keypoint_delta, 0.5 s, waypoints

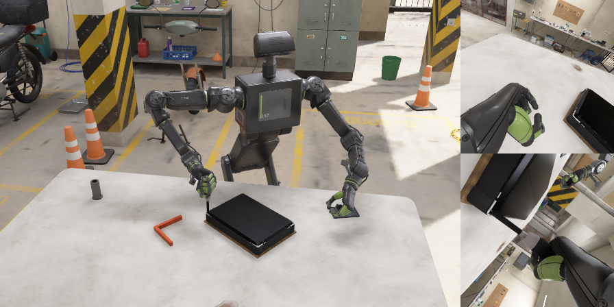R -120 972 1474, -20 12 -97, 98 8 -19, 0, tips 35 63 103, 20 37 69, 5 34 69, -9 31 64, -22 32 60. L 383 1058 1476, -79 61 -9, -22 -14 97, 2, tips 17 -35 106, 18 -59 108, 7 -44 74, -9 -40 66, -21 -39 59. Base. Camera 1147, 0 47 88, 100 1 0

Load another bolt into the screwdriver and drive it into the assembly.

R499506499501500500501500500t500502499i500508490m500512490r498510484l501509492 L500499500499499505501501496t500500500i500500500m500500500r500500500l500500499 B500500500
